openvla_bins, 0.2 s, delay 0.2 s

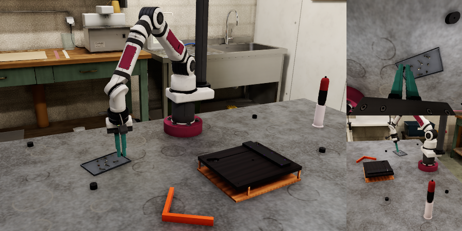R -177 128 1086, -2 84 54, -97 10 -20, 6. Camera 537, 0 -94 -34

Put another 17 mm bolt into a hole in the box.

141 130 116 138 82 107 0
